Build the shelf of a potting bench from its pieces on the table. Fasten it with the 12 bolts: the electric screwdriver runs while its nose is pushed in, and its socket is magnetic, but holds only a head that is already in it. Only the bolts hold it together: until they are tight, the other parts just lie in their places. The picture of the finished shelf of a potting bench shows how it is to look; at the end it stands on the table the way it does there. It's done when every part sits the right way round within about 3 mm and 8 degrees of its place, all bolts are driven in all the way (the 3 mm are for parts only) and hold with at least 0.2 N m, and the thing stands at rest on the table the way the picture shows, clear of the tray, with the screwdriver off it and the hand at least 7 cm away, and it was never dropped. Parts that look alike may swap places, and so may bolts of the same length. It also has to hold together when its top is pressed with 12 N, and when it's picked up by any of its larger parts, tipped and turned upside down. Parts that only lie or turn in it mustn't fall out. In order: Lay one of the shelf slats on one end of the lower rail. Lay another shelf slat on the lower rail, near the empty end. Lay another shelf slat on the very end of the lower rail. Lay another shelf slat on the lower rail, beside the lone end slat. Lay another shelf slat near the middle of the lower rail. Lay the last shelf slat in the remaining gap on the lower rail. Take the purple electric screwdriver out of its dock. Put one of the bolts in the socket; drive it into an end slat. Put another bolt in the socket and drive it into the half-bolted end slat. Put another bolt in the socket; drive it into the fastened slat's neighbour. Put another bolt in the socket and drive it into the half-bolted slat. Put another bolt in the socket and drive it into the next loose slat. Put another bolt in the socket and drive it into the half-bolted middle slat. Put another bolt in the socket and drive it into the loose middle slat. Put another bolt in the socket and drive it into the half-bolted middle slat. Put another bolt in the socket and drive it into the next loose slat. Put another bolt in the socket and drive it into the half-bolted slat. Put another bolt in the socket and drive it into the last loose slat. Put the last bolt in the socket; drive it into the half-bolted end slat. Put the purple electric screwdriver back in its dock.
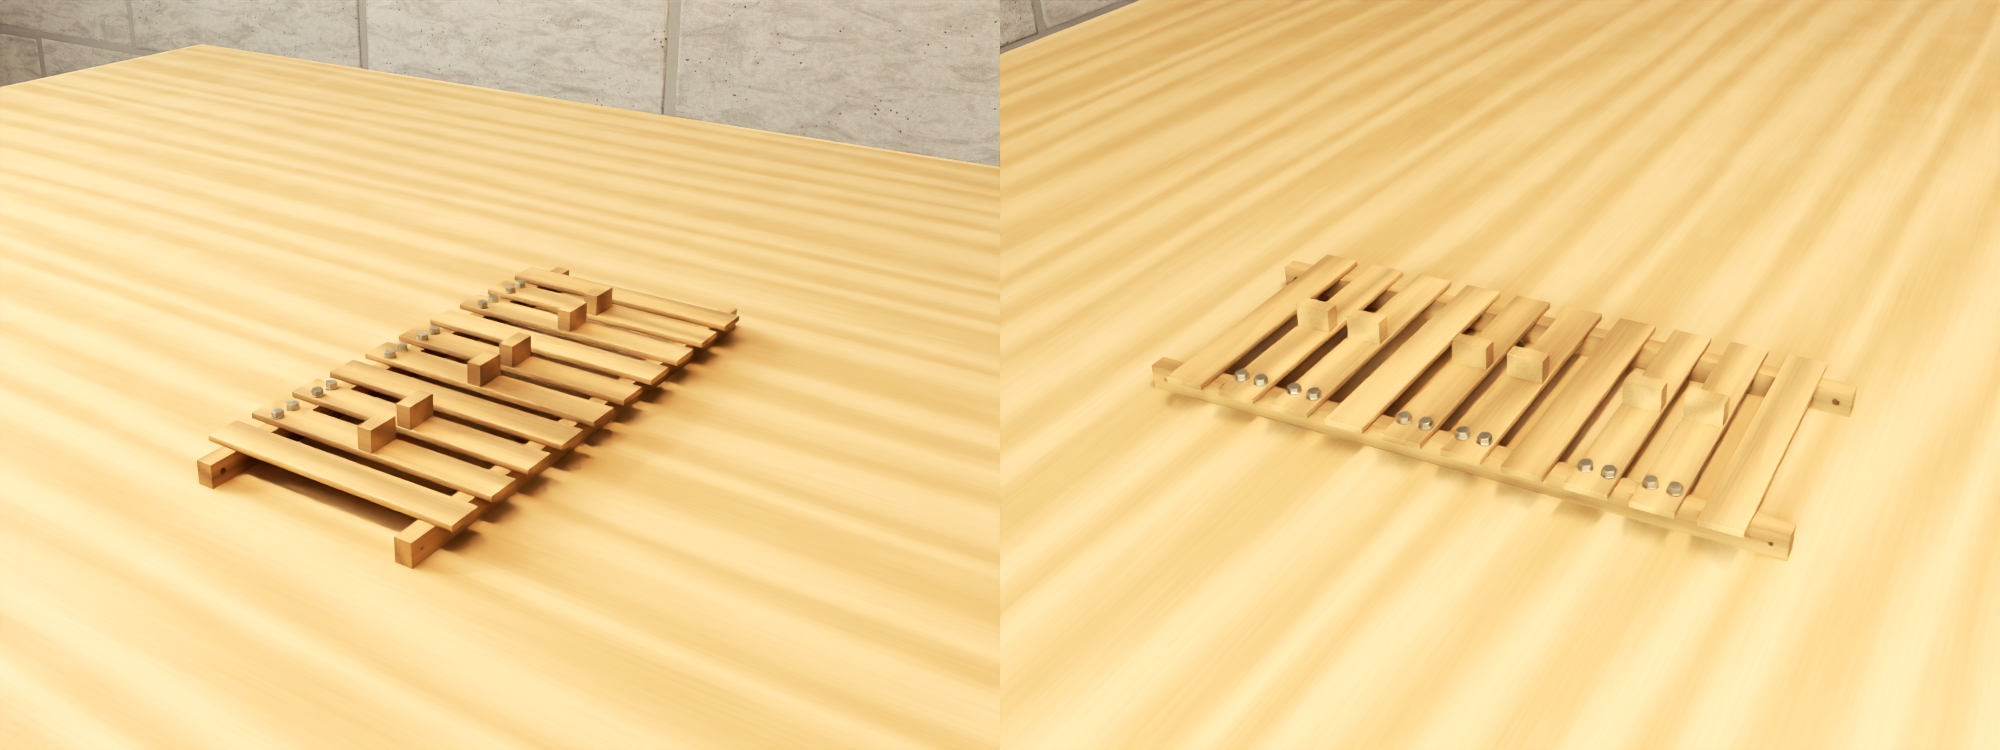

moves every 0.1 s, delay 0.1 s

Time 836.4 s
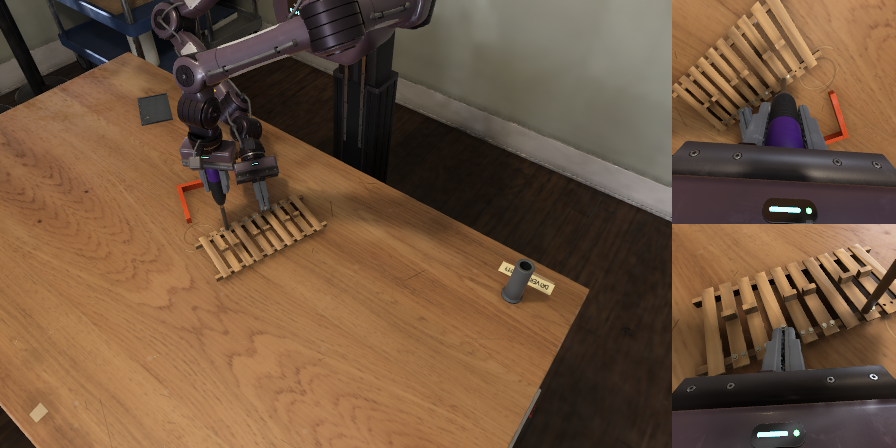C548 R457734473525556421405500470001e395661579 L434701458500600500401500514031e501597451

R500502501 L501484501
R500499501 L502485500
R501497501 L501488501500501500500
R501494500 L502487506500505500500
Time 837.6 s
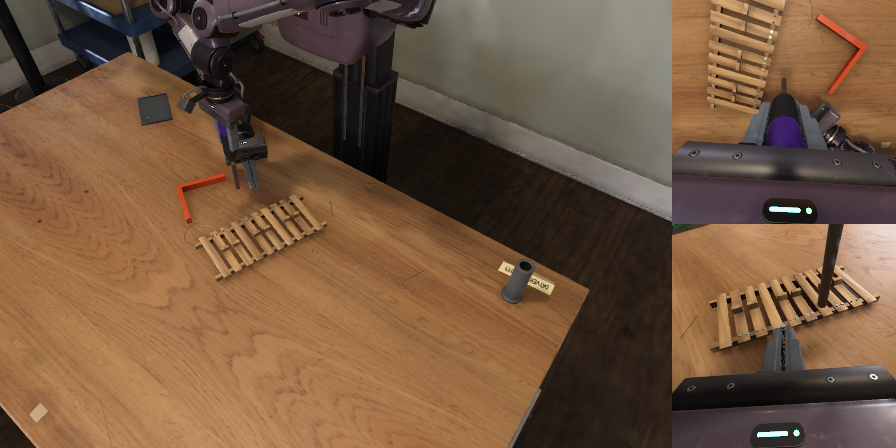C548 R449726488527540412404500470001e392654594 L441684480500600500433500574031e504582455

R489500518491500497500 L510493526501526500500
R494500510494500498500 L508497521501521500500
R499500501497500499500 L507501517500516500500e495495507
R501500496e499502493 L505503512500510500500
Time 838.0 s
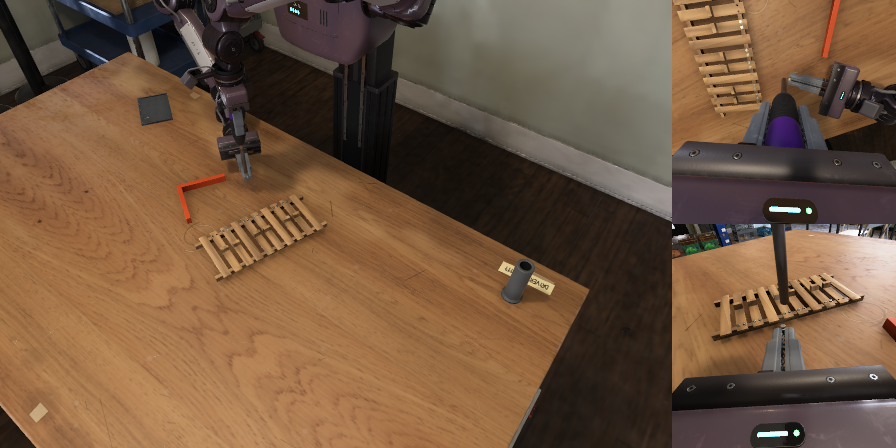C548 R445726494528528408405500470001e393653600 L445682491500600500465500594031e504578458

L503505506500504500500
L502504501
hold
hold
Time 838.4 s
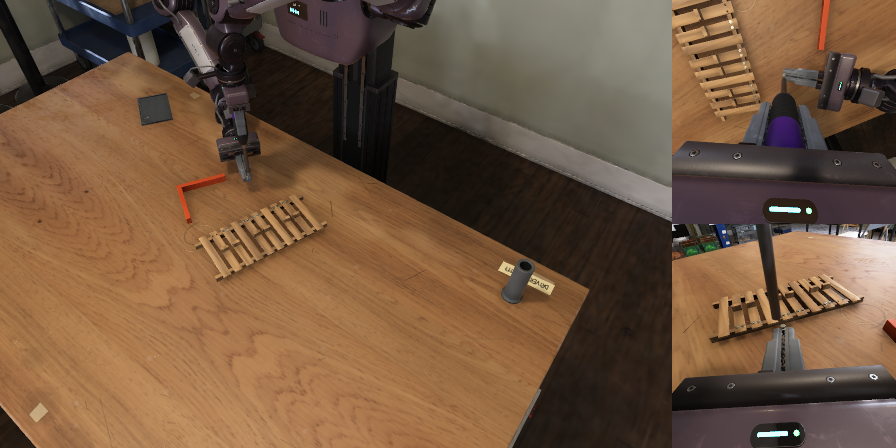C548 R445726493528528408404500470001e392653599 L446684493500600500471500596031e502578459

hold
hold
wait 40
L501500500
L500502500
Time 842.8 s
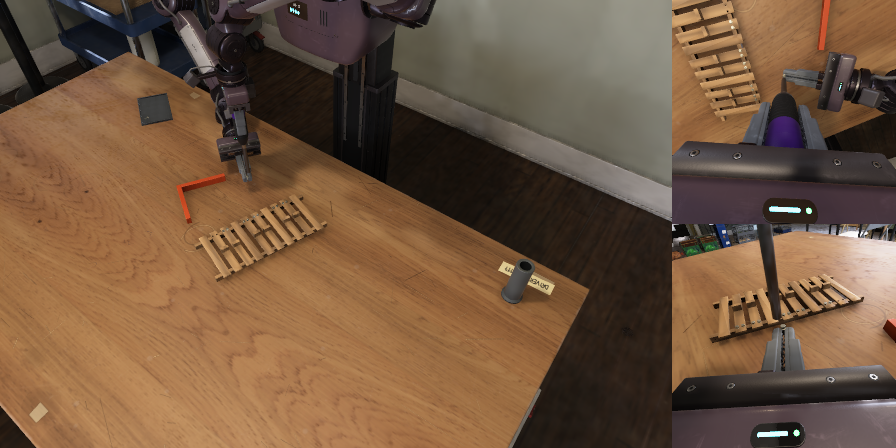C548 R445726493528528408404500470001e392653599 L446684493500600500470500595031e502578459

L499504500
L499504499
L500503500
L500502500
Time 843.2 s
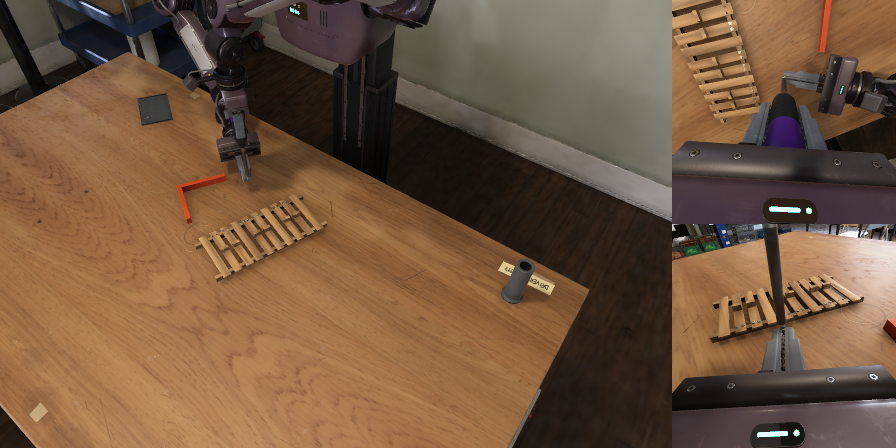C548 R445726493528528408404500470001e392653599 L445687493500600500470500595031e501579459

L501502500
hold
L502500500
R502498500499500500500
hold
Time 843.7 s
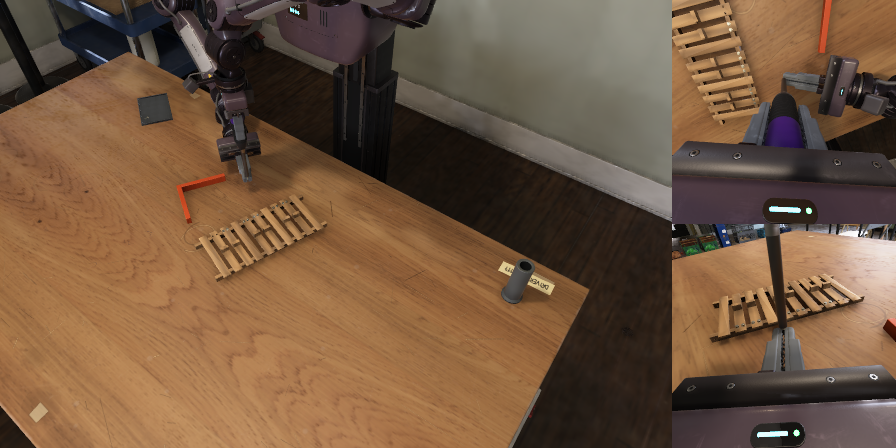C548 R445726493528528408405500470001e392653599 L445688493500600500470500595031e500580459

hold
hold
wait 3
L501500500500496500500
L501500500500484500500
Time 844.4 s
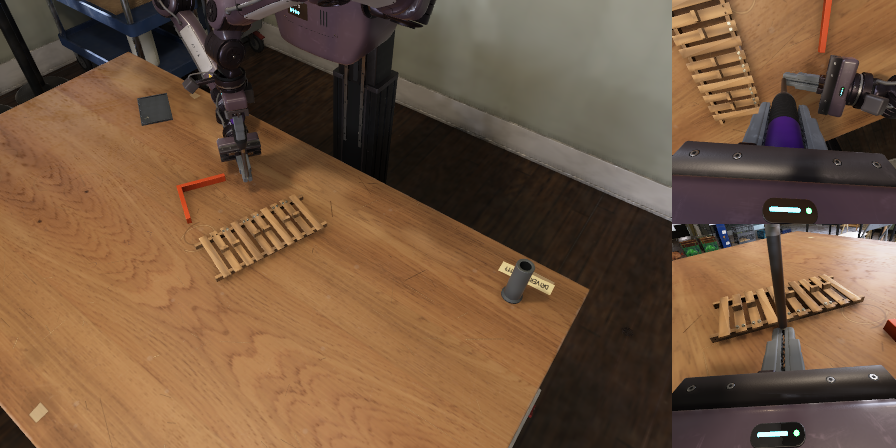C548 R445726493528528408404500470001e392653599 L445687493500600500470500595031e500580459

L501500500500471501500
L502500500500460501500e500510494
L502500500500453500500
L502500500500450500500
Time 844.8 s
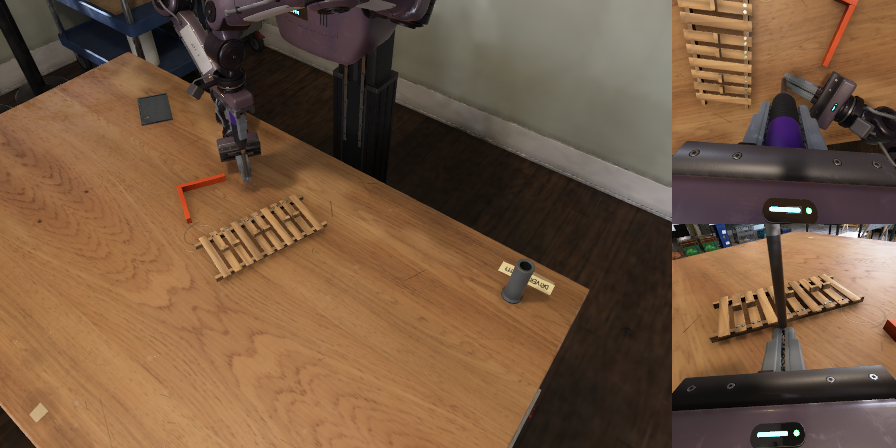C548 R445726493528528408405500470001e392653599 L445687493500600500435500576031e501583457

L502500500500451501500
L502500500500457501500
L502499501500464500500e500508497
L502499501500475500500
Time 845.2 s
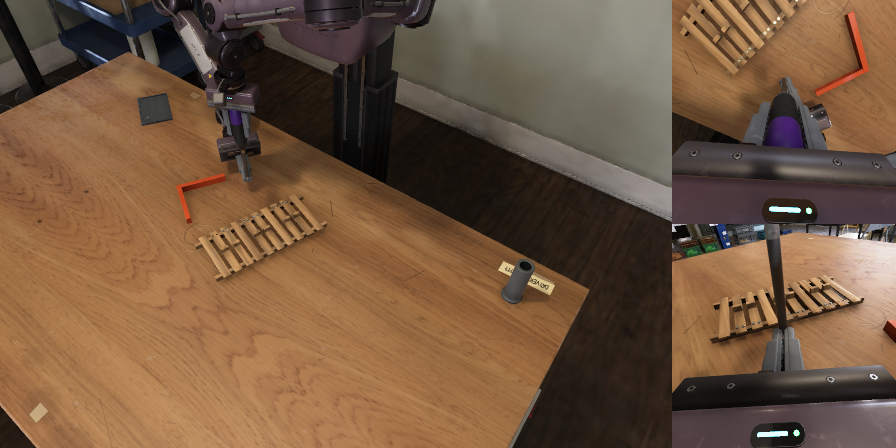C548 R445726493529527408405500470001e392653599 L445688493500600500401500515031e501589454

L501499501500486501500
L501499500500500501500
L501499500500508500500
L501499500500506500500
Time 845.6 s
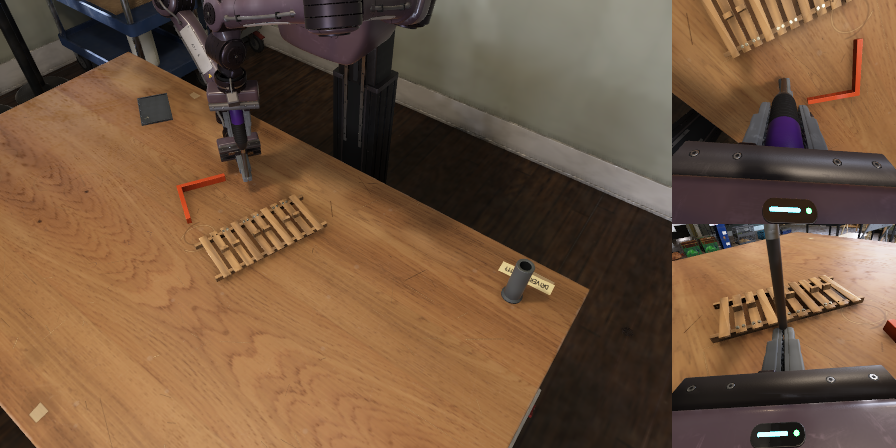C548 R445726493528527408404500470001e392653599 L445688493500600500400500492031e501590453

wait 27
R501500500500500500514
R501500500500500500507
hold
L502498500
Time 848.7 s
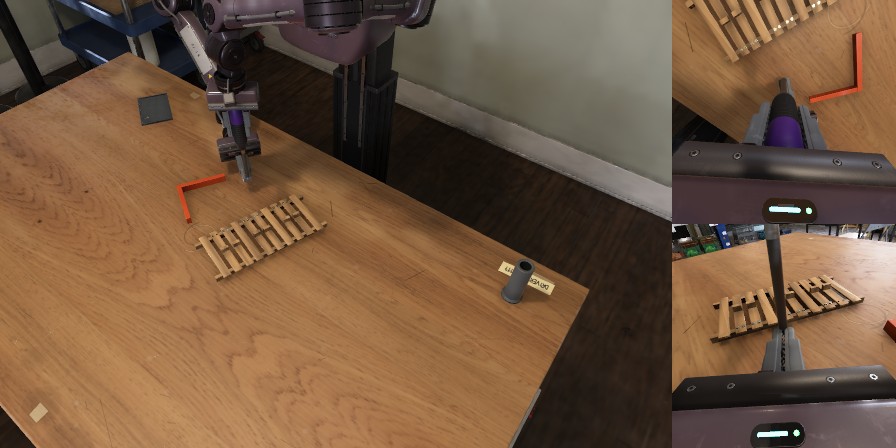C548 R445726493528527408404500470001e392653599 L445688493500600500400500498031e501590453

hold
hold
R501499501
R501499502
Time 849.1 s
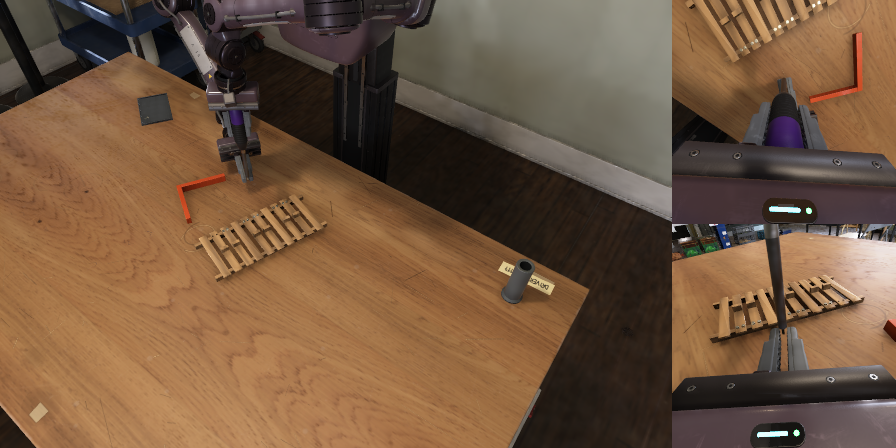C548 R445726493528527408404500470007e392653599 L445688493500600500400500498031e501590453

R500499504
R499500508
R497500513
R495499520 L501495499500501500500
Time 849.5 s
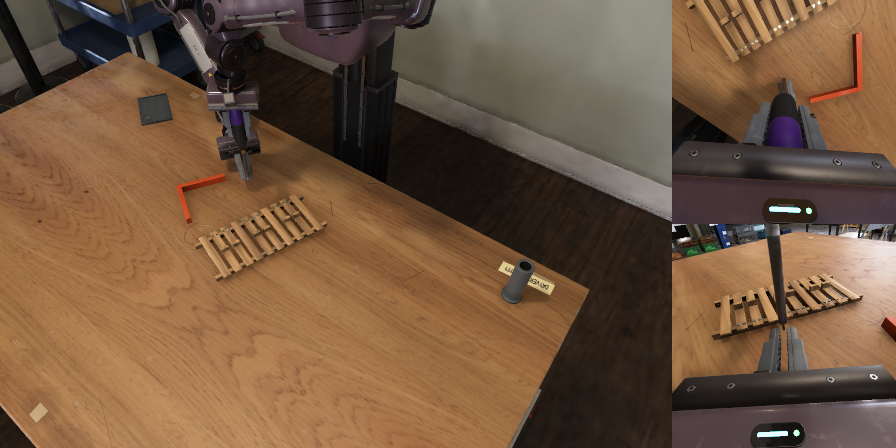C548 R444726495529527408404500470007e392653600 L445688492500600500400500498031e501590453

R492499525501500499500 L499492497
R485500529506504492500 L495492488500501500500
R479501530512508482500 L491495477500503500500
R476501526516510476500 L486498465500504501500
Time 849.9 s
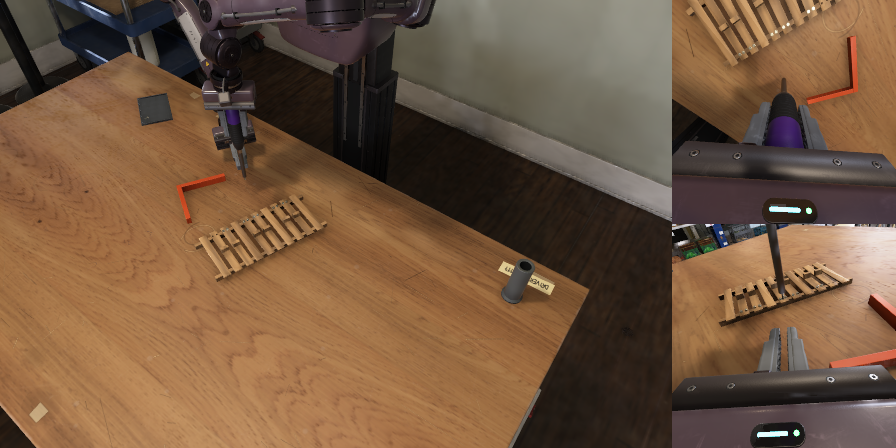C548 R439726507527531409404511475007e392647607 L443686489500600500400500500031e502589453

R475500521519512473500 L482501457500505501500e500499501
R476500519520515471500 L481503454499505500500
R476500520520517471500 L481503455499505500500
R476500520519518472500 L483504460500505501500
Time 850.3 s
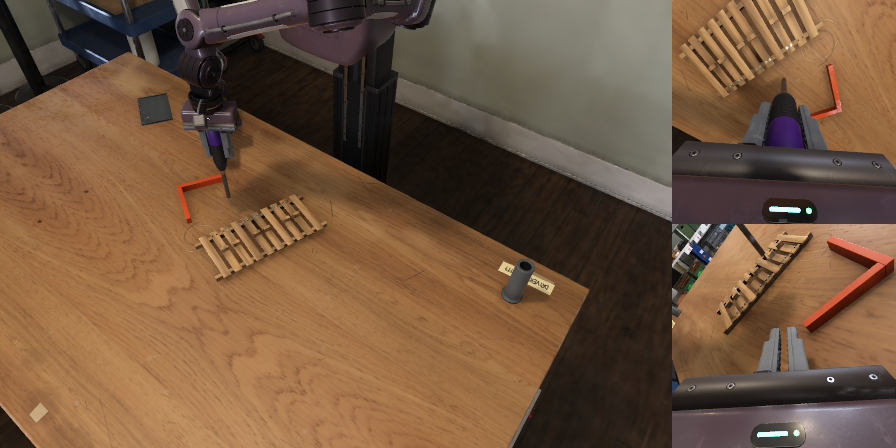C548 R428726517525544414416554503007e391635616 L434687470501600500400501507031e502589453

R475500519519519473500 L486504465500504501500
R475500519519520474500 L490505472499503501500
R475500519519522475500 L493506480499502500500
R476500519518523475500 L496506489
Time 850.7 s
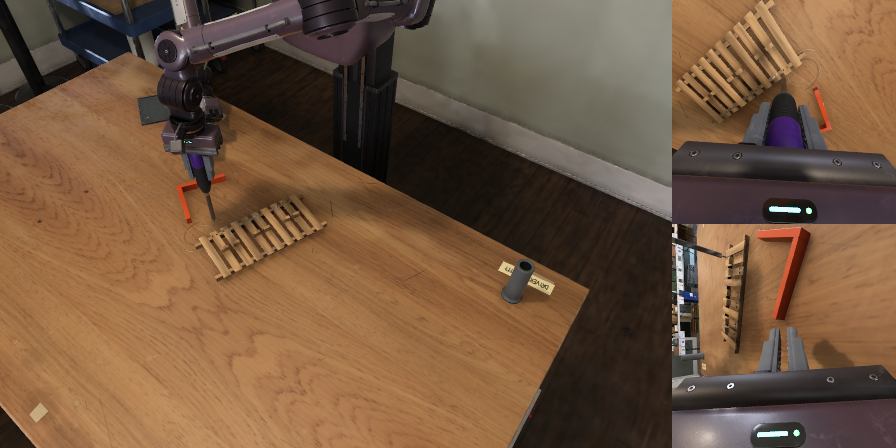C548 R416727526522558422450576543007e392625622 L428690456500600500401500513031e499591454

R476499519518524475500 L499504496
R475499519518526477500 L501502500500500501500
R476500519518527478500
R476500518517527478500
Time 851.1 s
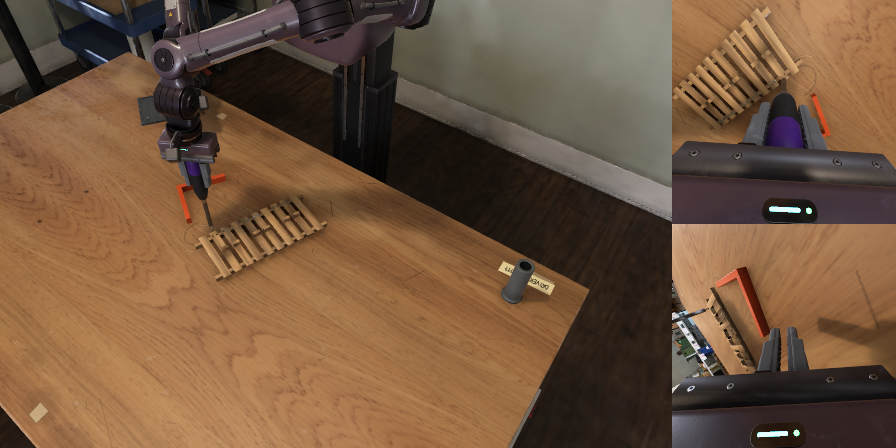C548 R405727534518571432501569572007e394617626 L426692454500600500401500514031e497593455

R475500519516529480500
R475500520516530481500
R476500519516530482500
R476499519515531483500
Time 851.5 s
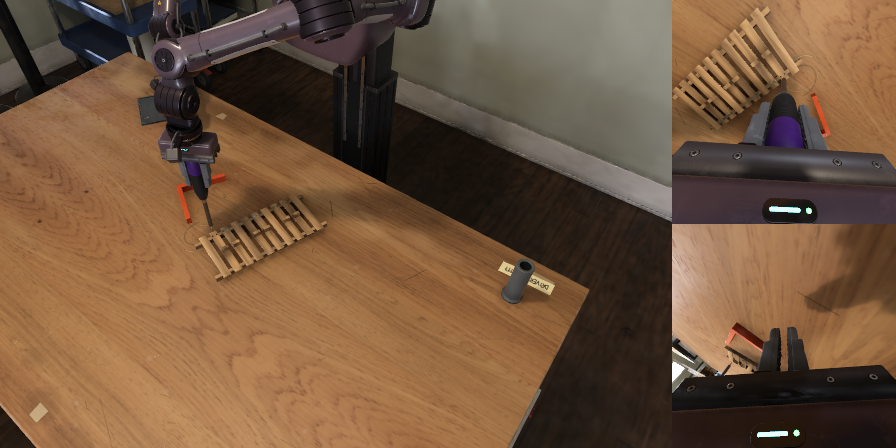C548 R393727543514581443553543573007e396612629 L426692454500600500401500514031e497593455

R475499519515533484500
R476499519514534485500
R476499519514534487500
R475499520513534488500
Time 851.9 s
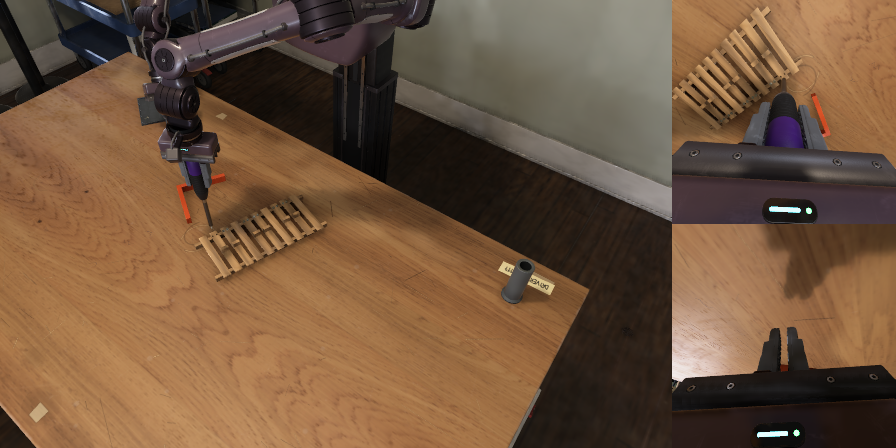C548 R382727551509589456590512542007e397610630 L426692454500600500401500514031e497593455

R476499519512535489500
R476499519512536491500
R476499519512536492500
R475499519511537493500
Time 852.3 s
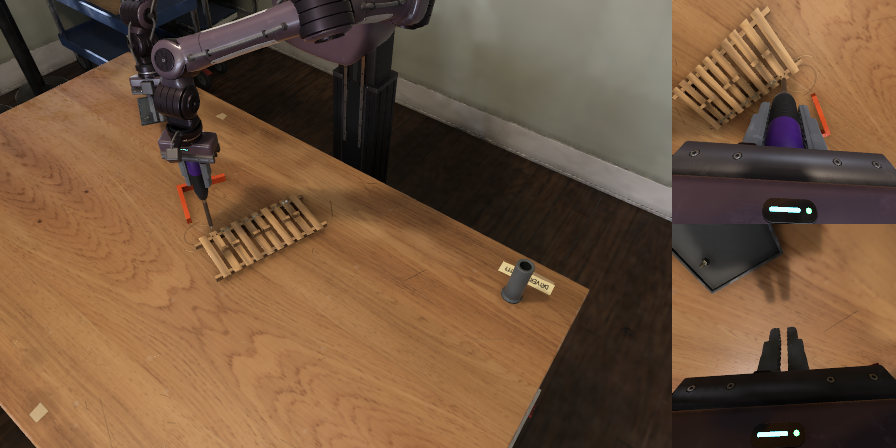C548 R371727560504595470599493490007e397610630 L426692454500600500401500514031e497593455

R476500519511537495500
R476500519510537496500
R476500520510537498500
R479500518508534499500
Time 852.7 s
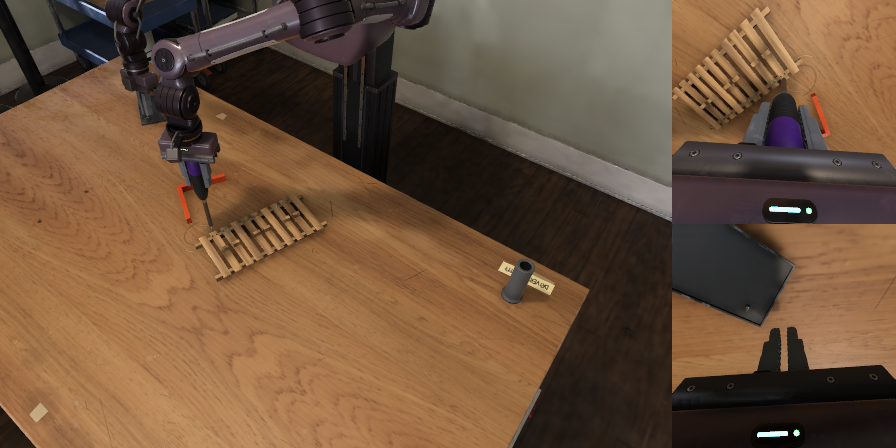C548 R360727569498599485577491437007e395612628 L426692454500600500401500514031e497593455

R482501514506529500500
R485502512505523501500
R489504509504518501500
R495505505503511501500
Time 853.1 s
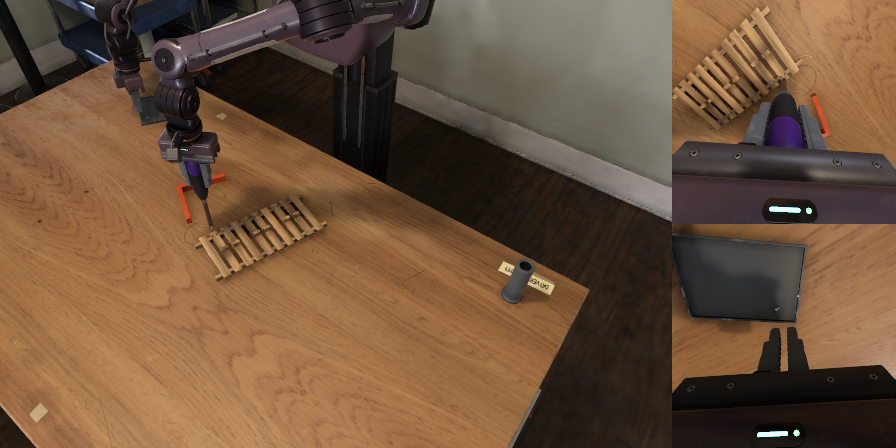C548 R352728575494600495545498411007e394614626 L426692454500600500401500514031e497593455

R499505502
R500503501500501500500
hold
hold
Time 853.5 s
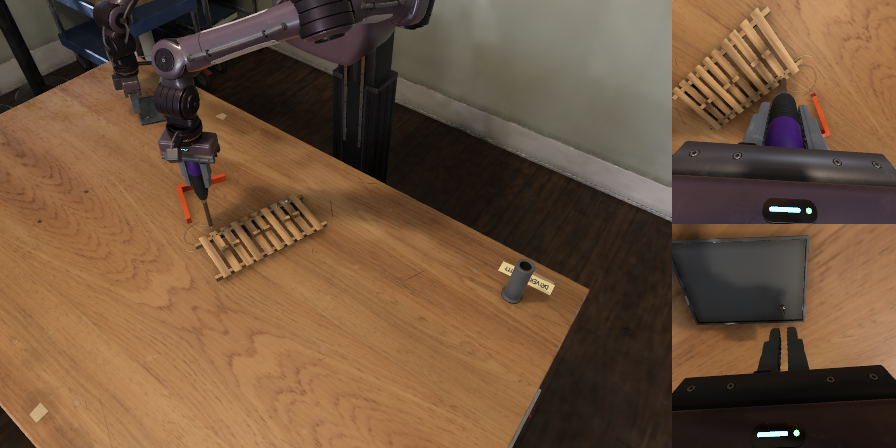C548 R350731576494600497538500408007e393616624 L426692454500600500401500514031e497593455

R502499500
hold
hold
hold
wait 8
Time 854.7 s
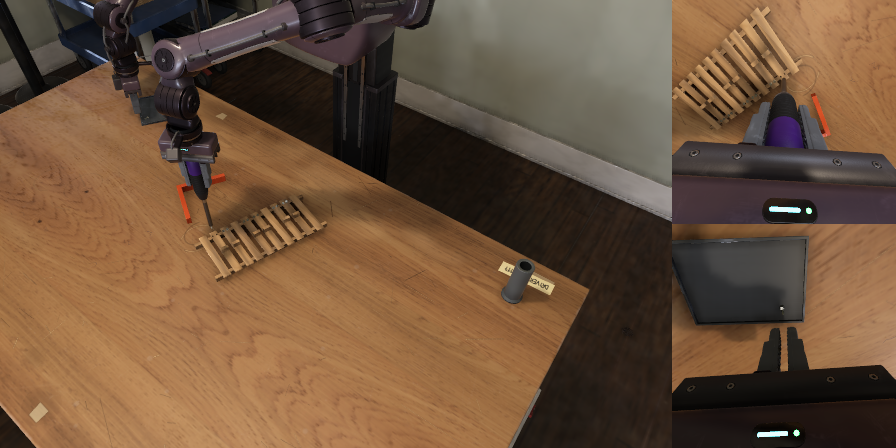C548 R351731576494600497539500408007e393616624 L426692454500600500401500514031e497593455

hold
hold
hold
hold
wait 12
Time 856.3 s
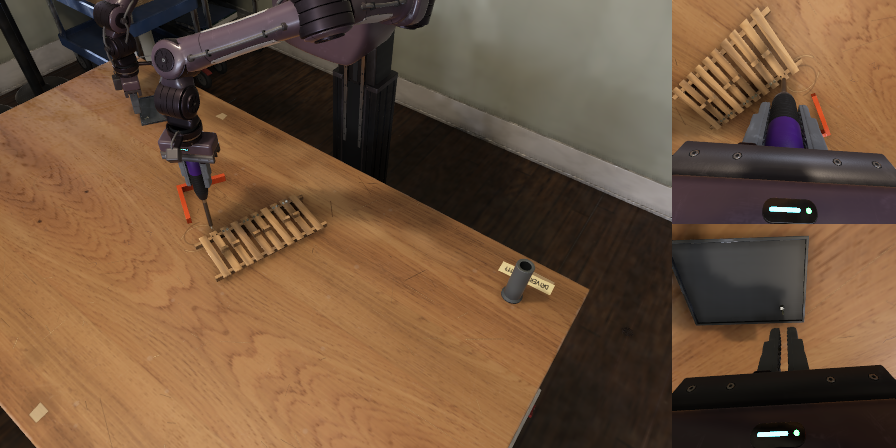C548 R351731576494600497539500408007e393616624 L426692454500600500401500514031e497593455

hold
hold
hold
hold
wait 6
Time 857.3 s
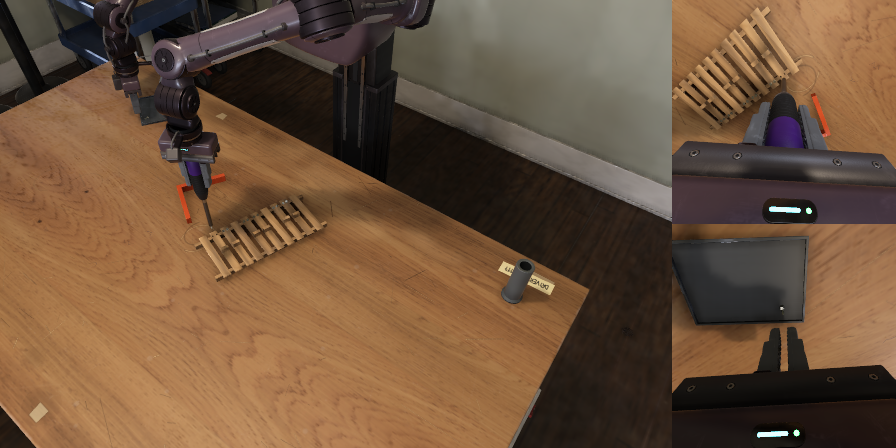C548 R351731576494600497539500408007e393616624 L426692454500600500401500514031e497593455

hold
hold
hold
hold
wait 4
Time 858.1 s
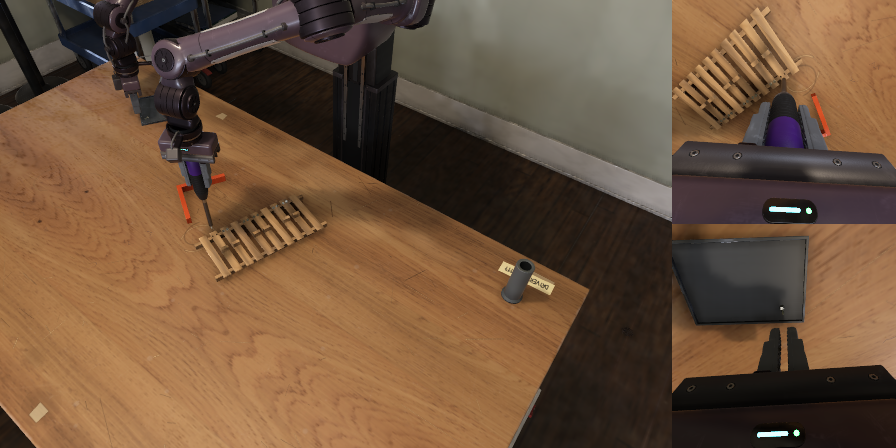C548 R351731576494600497539500408007e393616624 L426692454500600500401500514031e497593455

hold
hold
hold
hold
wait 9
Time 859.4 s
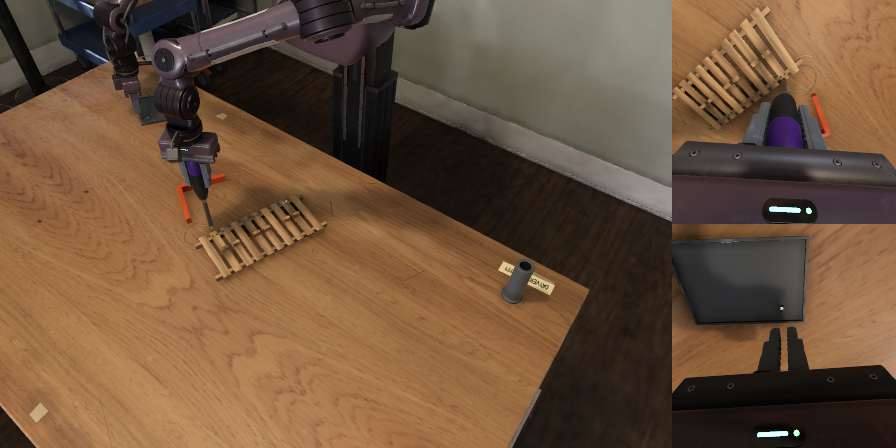C548 R351731576494600497539500408007e393616624 L426692454500600500401500514031e497593455

hold
hold
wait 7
R501499501500500501500 L502499500
R501500501499500503500 L502502499
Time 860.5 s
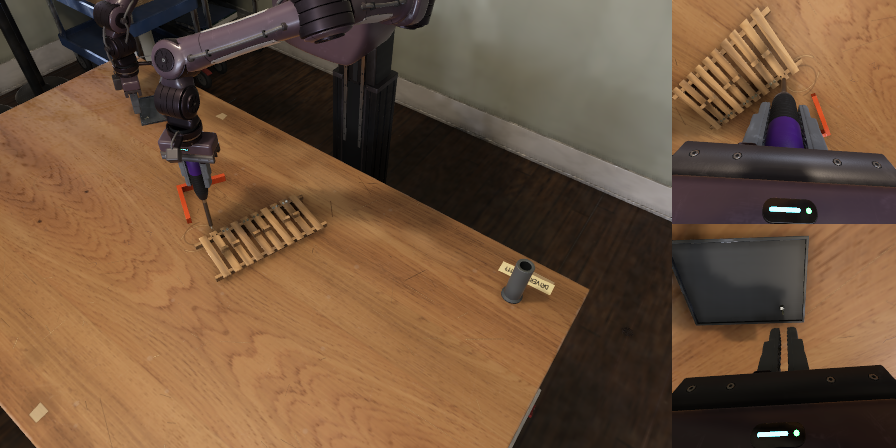C548 R350731576494600497539500408007e393616624 L426692454500600500401500514031e497593455

R502501501497499507500 L502505499
R503502501494498513500 L501506499
R505504502492497517500 L501507499
R506505502491497519500 L502507500
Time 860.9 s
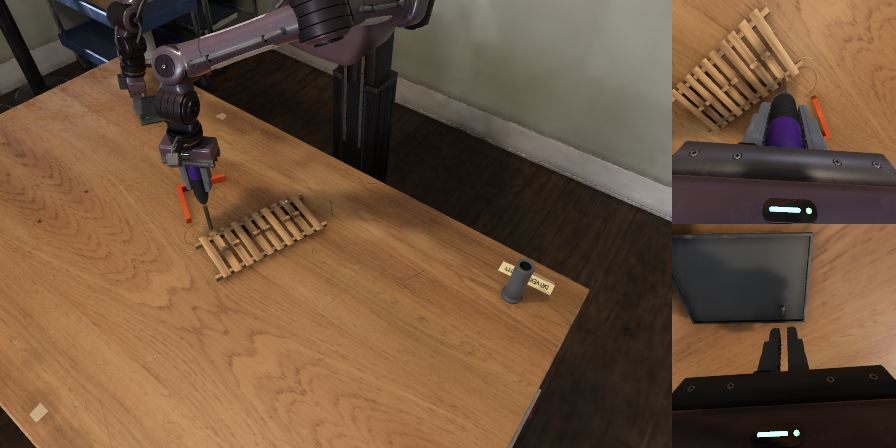C548 R351732576480598491541500409007e395613627 L426695453500600500401500513031e497595455

R506505501491498518500 L502506500
R504506501494498513500 L501504500
R502507501497499507500 L501503500
R502507500498500503500
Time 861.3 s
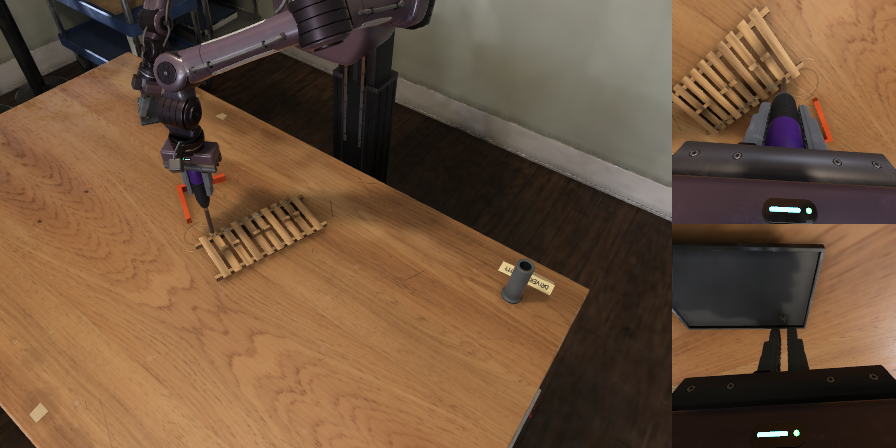C548 R352735576459589481544500410007e397609630 L426698453500600500401500513031e496597455

R501505500499500502500 L501500501
R501503500 L502500501
R502502501500500500503
R501500500500500500503 L502499500
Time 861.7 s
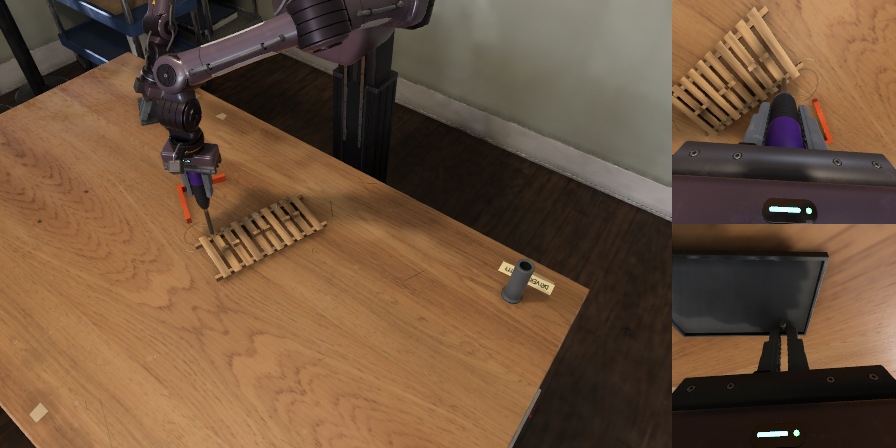C548 R352737576458588480543500410007e396611629 L426699453500600500401500514031e496598455

R501499500500500500503
R501499500500500500497
L502499501
hold
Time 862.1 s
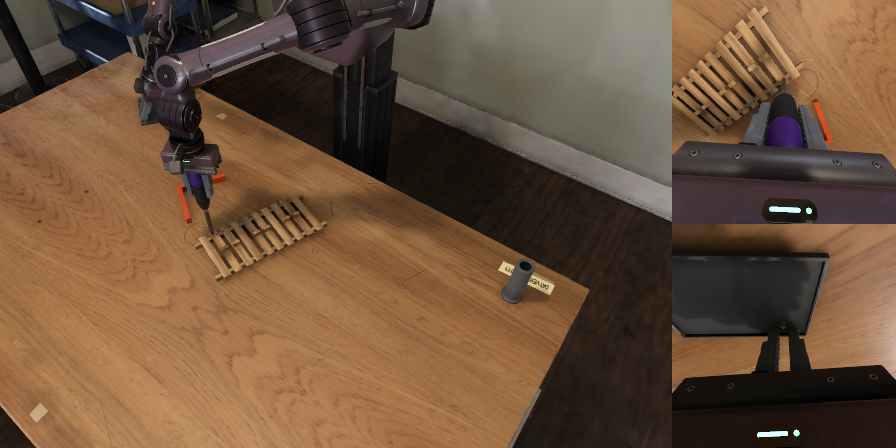C548 R352737576458588480543500410010e396611629 L426699453500600500401500514031e496598455

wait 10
R502499501 L501499500
R503499501 L501500500
R504499502502500496500 L502500501
R505500502505499490500 L502500501
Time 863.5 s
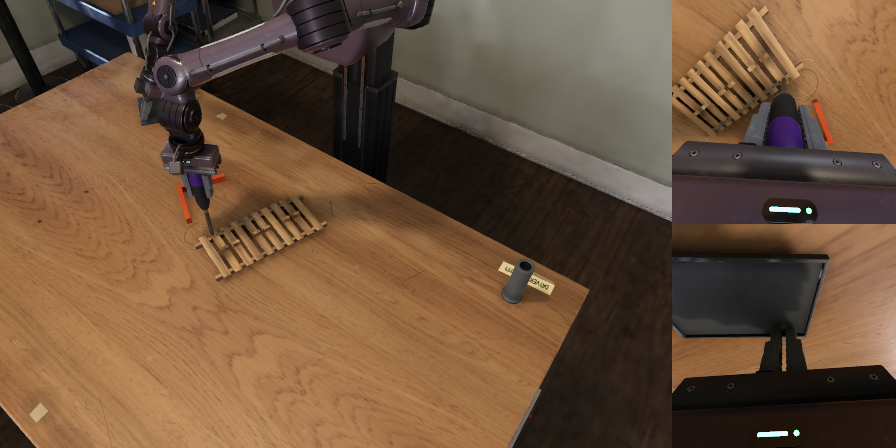C548 R353737576458588480543500410004e396611629 L426699453500600500401500513031e495598455

R504501502508500484500 L502500501
R504501502511500479500
R504500501510500480500 L501500500
R504499501507501485500
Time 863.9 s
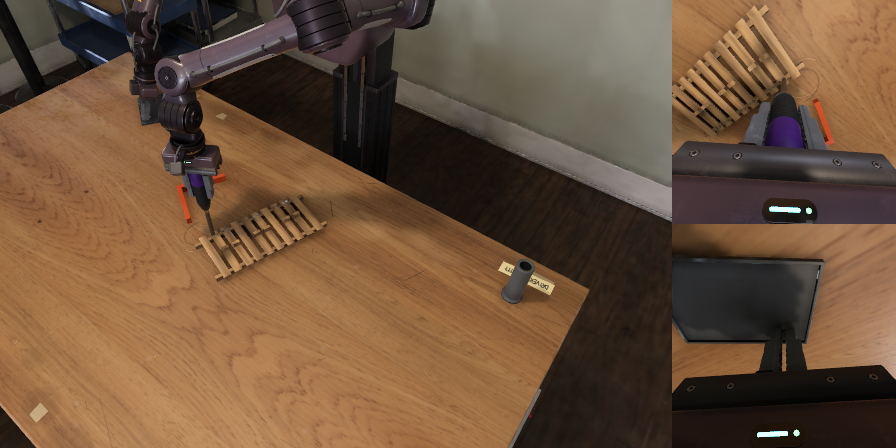C548 R354738577479597490544500410004e395614627 L426700453500600500401500514031e496598455

R503499501505500492500
R501500500502500497495
R501501500
hold
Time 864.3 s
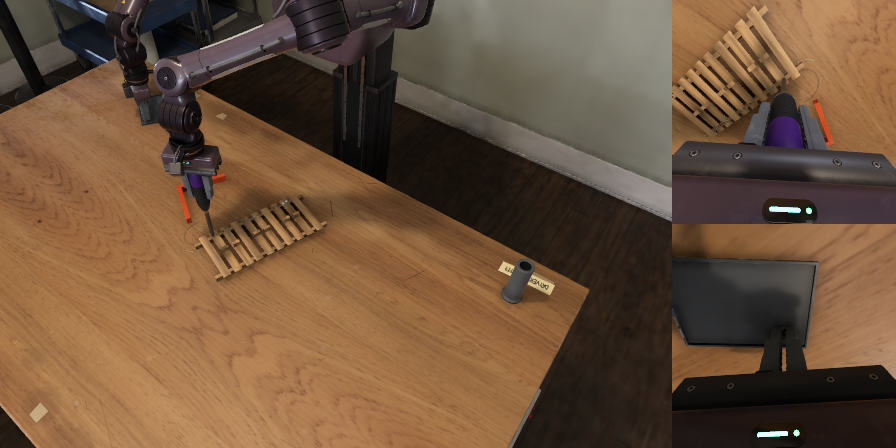C548 R355739577494600497544500410004e392618624 L426700453500600500401500514031e495598455

hold
hold
hold
hold
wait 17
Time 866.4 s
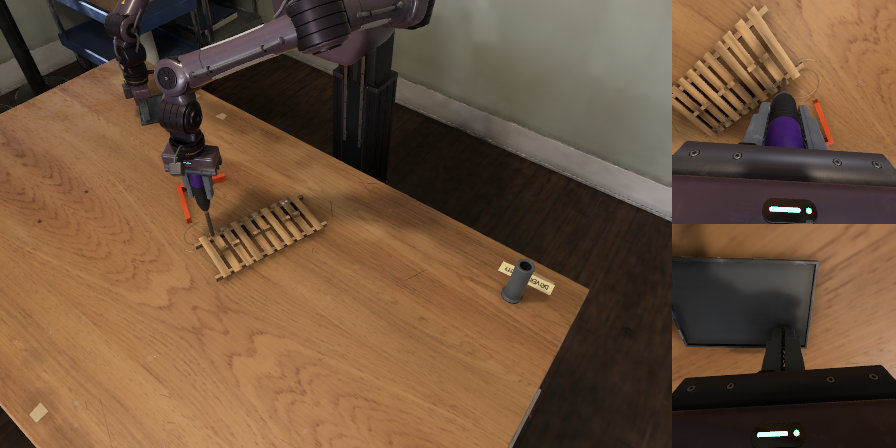C548 R355739577494600497543500410001e392618624 L426700453500600500401500514031e495598455

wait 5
R501495501 L502501500
R502489499500498500500 L501502500
R506483494499494501500
R510481487498489502500 L501503500
R516484479497481504500 L502503500
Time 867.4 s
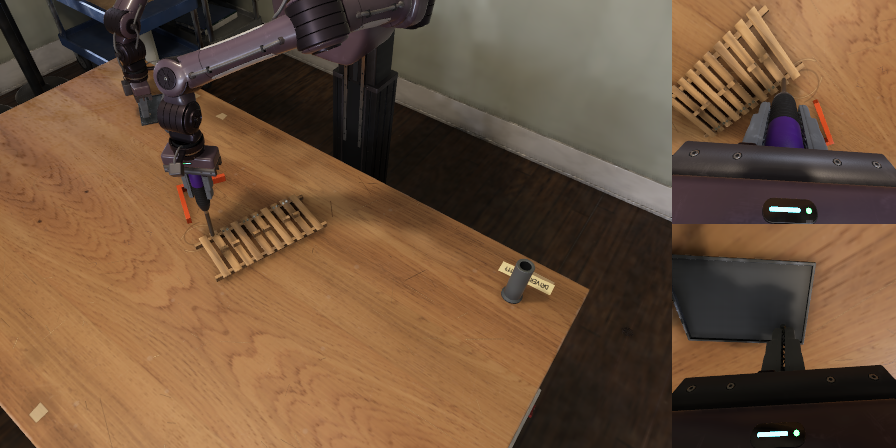C548 R356735576494600496547500412001e393616625 L426700453500600500401500514031e495599455

R522488472497474505500 L502503500
R524492470497471506500
R524494469497471506500
R524495469497472507500
